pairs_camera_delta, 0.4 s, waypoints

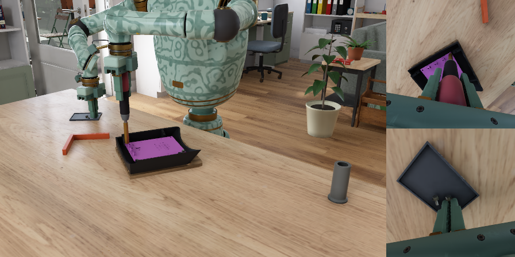R -392 -56 1532, 1 93 37, 49 -32 81, 4. L -208 -102 1152, 0 93 37, 37 -34 87, 34. Base. Camera 1284, 0 -93 -37

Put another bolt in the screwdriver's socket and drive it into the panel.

R: position x=+0 y=+0 z=+0 grip=-4 | L: position x=+1 y=+6 z=+3 rotation rx=+0.2 ry=+0.0 rz=+0.1 grip=-10
